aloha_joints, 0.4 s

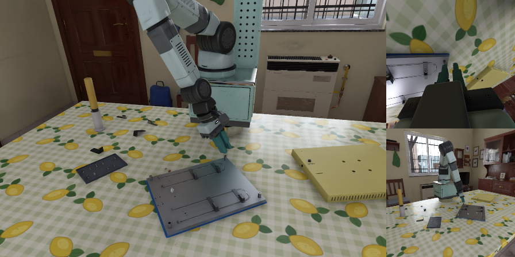R joints 30 56 29 140 11 -3 100, 267 51 818, -7 41 -91, -84 47 28, 14. Camera 1001 154 1282, -85 -25 -46, -26 96 -4
[0.520, 0.975, 0.502, 2.449, 0.201, -0.061, 1.744, 0.15]

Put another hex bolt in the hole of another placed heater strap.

[-0.001, 0.827, 0.262, 2.500, 0.711, -0.229, 1.938, 0.15]
